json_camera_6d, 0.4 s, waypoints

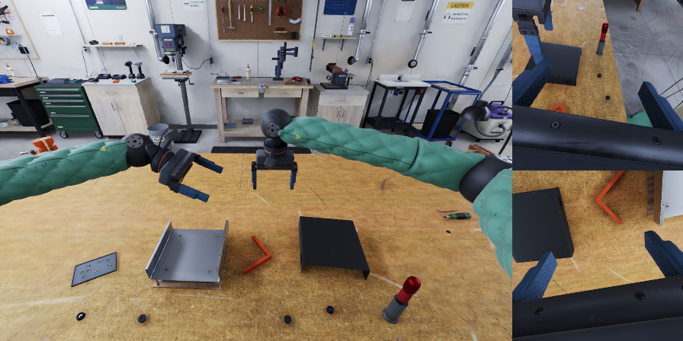R 56 48 725, 0 84 54, -100 0 1, 110. L -120 31 597, 91 41 11, -17 58 -80, 110. Camera 1572, 0 -84 -54
{"right": {"position": [0.056, 0.048, 0.725], "rotation": [-0.006, 0.541, -0.841, -1.000, -0.003, 0.005], "gripper": 0.110}, "left": {"position": [-0.120, 0.031, 0.597], "rotation": [0.385, -0.706, -0.595, -0.166, 0.581, -0.797], "gripper": 0.110}}

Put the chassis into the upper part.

{"right": {"position": [0.056, 0.047, 0.726], "rotation": [-0.006, 0.542, -0.841, -1.000, -0.004, 0.005], "gripper": 0.110}, "left": {"position": [-0.146, 0.087, 0.620], "rotation": [0.433, -0.179, -0.884, -0.586, 0.689, -0.426], "gripper": 0.110}}
